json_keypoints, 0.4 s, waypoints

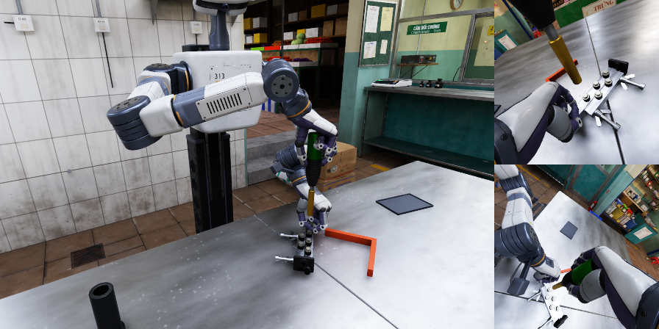R 546 -11 233, -4 0 -100, 18 98 0, 28, tips 16 27 124, 24 69 125, 6 71 125, -10 43 56, -22 42 51. L 526 13 10, 10 -26 -96, -95 -31 -2, 0, tips 18 -45 101, 20 -51 104, 7 -45 62, -10 -43 56, -21 -41 51. Camera 1041 -486 474, -81 48 -35, 51 86 -2
{"right": {"points": [551.6, -11.7, 353.2, 541.9, -35.0, 233.5, 550.5, 12.4, 233.3], "thumb": [16.3, 26.9, 123.7], "index": [24.1, 68.9, 125.2], "middle": [6.3, 71.2, 124.8], "ring": [-10.2, 42.9, 55.7], "little": [-21.6, 41.8, 51.0]}, "left": {"points": [513.1, 43.4, 125.4, 516.1, 9.6, 9.8, 535.1, 15.9, 10.2], "thumb": [17.6, -44.5, 101.3], "index": [20.0, -50.5, 104.1], "middle": [6.7, -45.2, 62.4], "ring": [-10.1, -43.2, 55.9], "little": [-21.4, -41.5, 50.8]}}

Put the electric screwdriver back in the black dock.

{"right": {"points": [554.2, -11.7, 352.9, 545.5, -27.8, 233.1, 551.6, 5.3, 232.9], "thumb": [17.6, 50.9, 115.7], "index": [21.9, 59.0, 123.0], "middle": [5.8, 58.5, 120.7], "ring": [-10.7, 42.3, 55.8], "little": [-21.2, 41.8, 51.2]}, "left": {"points": [513.3, 43.9, 108.8, 513.8, 10.8, -7.0, 532.9, 17.2, -7.0], "thumb": [18.0, -46.1, 103.5], "index": [20.0, -46.9, 104.7], "middle": [6.6, -45.0, 63.2], "ring": [-10.1, -43.3, 55.8], "little": [-21.1, -41.0, 51.0]}}
